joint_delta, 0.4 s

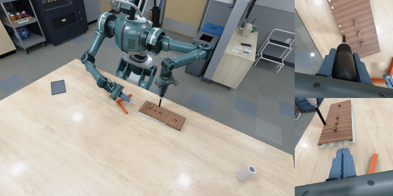R joints 49 4 -71 76 -83 44 -55, 395 222 827, -17 89 -42, 98 17 -4, 2. L joints 68 101 -66 129 -86 89 -94, 287 411 922, 1 1 -100, 84 -54 0, 33. Torso joints 336. Base. Camera 1007 639 1612, -64 -29 -71, -49 87 9

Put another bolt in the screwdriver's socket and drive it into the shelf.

R491490503492501491469499 L497502495500497491497467 B500500500
